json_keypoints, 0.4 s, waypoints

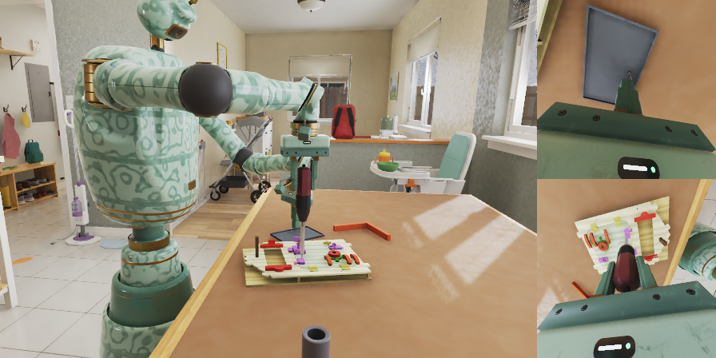R 496 -149 222, 0 1 -100, -96 -27 0, 34. L 460 113 29, 0 0 -100, -67 75 0, 0. Base. Camera 536 -992 410, -15 97 -20, 99 15 0
{"right": {"points": [495.5, -150.0, 341.7, 521.7, -141.4, 221.8, 469.4, -155.8, 221.6]}, "left": {"points": [460.7, 113.8, 149.3, 453.7, 120.8, 29.3, 467.0, 105.9, 29.3]}, "base": [0.0, 0.0, 0.000]}

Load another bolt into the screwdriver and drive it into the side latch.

{"right": {"points": [498.0, -149.9, 341.1, 518.9, -142.8, 221.1, 476.1, -154.6, 221.2]}}
